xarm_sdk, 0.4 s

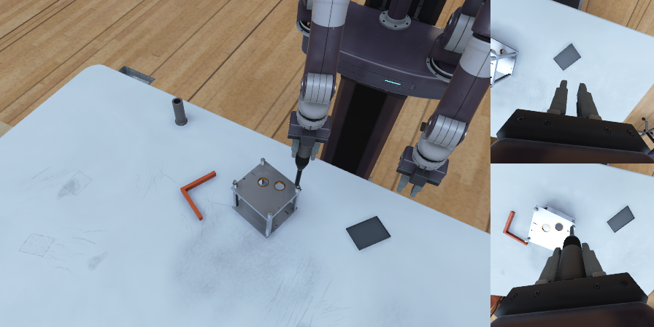R 425 -56 1075, 2 0 -100, -34 94 -1, 38. L 382 210 1050, 0 0 -100, -7 100 0, 22. Base. Camera 1017 108 1863, -50 -29 -81, -49 87 0
right.set_servo_cartesian([424.9, -55.8, 1075.1, -179.4, 0.9, -160.1])
right.set_gripper_position(340)
left.set_servo_cartesian([382.1, 210.1, 1050.0, 180.0, 0.0, -175.9])
left.set_gripper_position(196)
base.move(0.0, 0.0, 0.0)

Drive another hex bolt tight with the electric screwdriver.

right.set_servo_cartesian([426.2, -53.7, 1069.6, -180.3, 1.6, -160.2])
right.set_gripper_position(0)
left.set_servo_cartesian([382.9, 210.7, 1049.4, 180.0, 0.0, -175.9])
base.move(0.0, 0.2, 0.0)
